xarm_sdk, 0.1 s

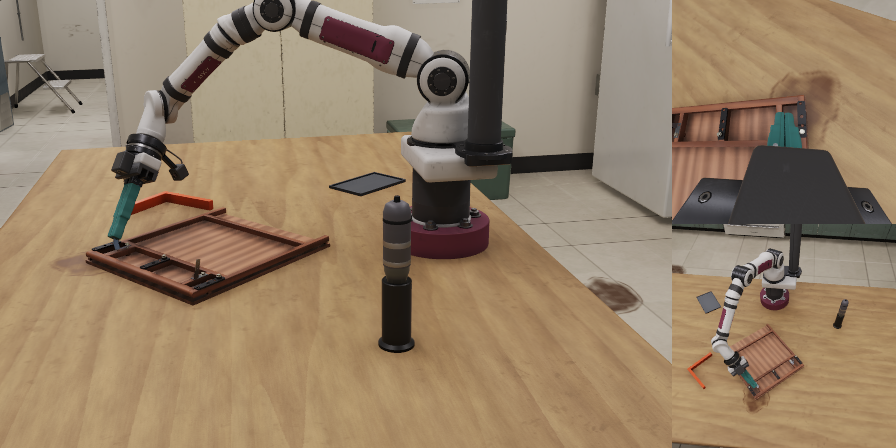R 560 -32 808, 34 55 -76, 57 -77 -29, 0. Camera 360 1285 1254, -13 -94 -33, -99 14 -2
arm.set_servo_cartesian([559.6, -31.8, 808.1, -159.0, -35.1, 24.4])
arm.set_gripper_position(0)

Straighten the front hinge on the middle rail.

arm.set_servo_cartesian([558.3, -30.6, 809.2, -162.8, -36.0, 27.5])
